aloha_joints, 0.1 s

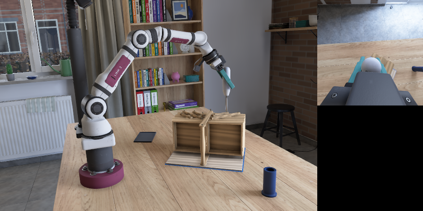R joints -12 34 65 -31 59 13, 597 74 301, 54 -9 -84, -17 -99 0, 33. Camera -18 -1036 523, 24 94 -23, 96 -26 -6
[-0.204, 0.598, 1.139, -0.536, 1.022, 0.218, 0.42]

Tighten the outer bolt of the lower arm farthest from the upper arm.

[-0.201, 0.599, 1.151, -0.532, 1.005, 0.225, 0.01]
